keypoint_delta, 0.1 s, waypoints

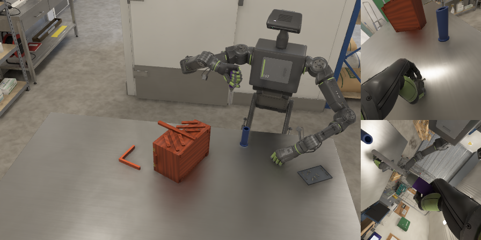R 297 919 1516, 36 21 -91, 91 15 39, 0, tips 36 63 103, 20 36 70, 5 35 70, -9 31 65, -21 38 54. L 542 1334 1423, -9 96 28, 99 4 16, 0, tips 17 -36 106, 19 -58 108, 6 -43 75, -10 -40 66, -21 -39 59. Base. Camera 2090, 1 60 80, 100 -1 0

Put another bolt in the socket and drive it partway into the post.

R500499500500501500500501500t499501500i502508486m499509490r499511487l501500501 L500500500496500499505500501t500499501i501500500m500500500r500500500l499500500 B500501500
